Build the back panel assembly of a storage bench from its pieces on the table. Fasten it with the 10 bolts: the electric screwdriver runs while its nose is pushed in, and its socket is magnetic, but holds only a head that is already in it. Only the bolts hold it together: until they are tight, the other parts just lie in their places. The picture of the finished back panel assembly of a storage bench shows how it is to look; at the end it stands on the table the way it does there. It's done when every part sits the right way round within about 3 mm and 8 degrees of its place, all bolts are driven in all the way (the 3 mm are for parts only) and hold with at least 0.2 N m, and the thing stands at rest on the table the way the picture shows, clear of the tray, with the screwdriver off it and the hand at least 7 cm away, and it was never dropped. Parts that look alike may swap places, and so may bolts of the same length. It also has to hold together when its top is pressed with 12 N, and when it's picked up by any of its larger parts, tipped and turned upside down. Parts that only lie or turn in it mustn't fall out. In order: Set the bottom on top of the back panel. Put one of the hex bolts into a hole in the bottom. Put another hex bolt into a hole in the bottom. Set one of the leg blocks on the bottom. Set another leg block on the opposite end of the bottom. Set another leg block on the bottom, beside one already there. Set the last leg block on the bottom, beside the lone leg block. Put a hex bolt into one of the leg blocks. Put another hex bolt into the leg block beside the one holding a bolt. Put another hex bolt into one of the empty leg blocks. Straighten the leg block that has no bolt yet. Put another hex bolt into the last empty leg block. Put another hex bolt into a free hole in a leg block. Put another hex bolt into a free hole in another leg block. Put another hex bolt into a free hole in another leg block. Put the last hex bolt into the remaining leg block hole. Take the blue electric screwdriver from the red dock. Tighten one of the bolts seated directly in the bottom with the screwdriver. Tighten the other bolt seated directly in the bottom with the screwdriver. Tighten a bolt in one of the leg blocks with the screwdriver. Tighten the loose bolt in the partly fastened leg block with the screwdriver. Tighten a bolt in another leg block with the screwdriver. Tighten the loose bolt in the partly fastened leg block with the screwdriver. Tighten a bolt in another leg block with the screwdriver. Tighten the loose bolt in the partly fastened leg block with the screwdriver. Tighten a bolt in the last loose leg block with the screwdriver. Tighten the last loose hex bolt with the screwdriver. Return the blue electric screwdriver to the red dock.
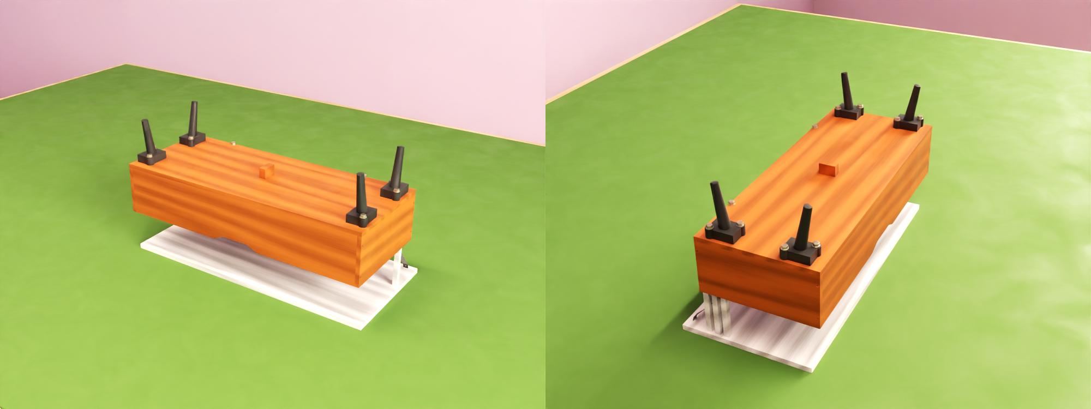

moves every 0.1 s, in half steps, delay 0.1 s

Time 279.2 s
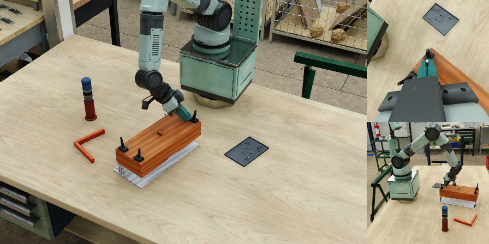C537 R505776623557581515516507402006e481658653

hold
R500500500500500500514
R500500500500500500505
hold
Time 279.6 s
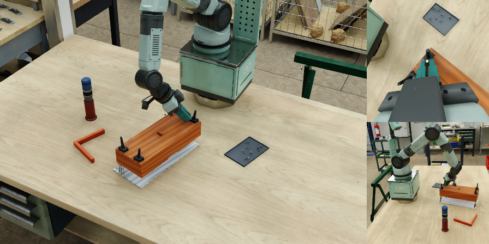C537 R505776623557581515516507402017e481658653

hold
hold
hold
hold
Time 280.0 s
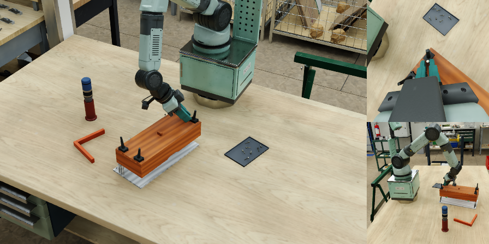C537 R505776623557581515516507402011e481658653

hold
hold
hold
hold
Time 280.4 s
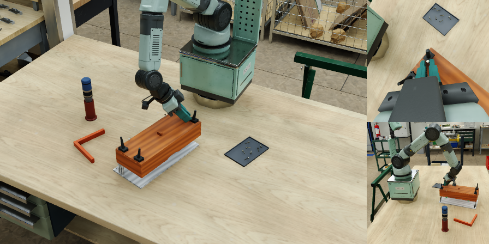C537 R505776623557581515516507402011e481658653

hold
hold
hold
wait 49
R498496499
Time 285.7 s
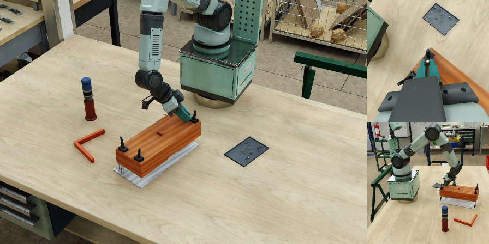C537 R505776623557581515516507402011e481658653

R489480497
R482460490499500504517
R491440487497496511500
R510432482496492522500
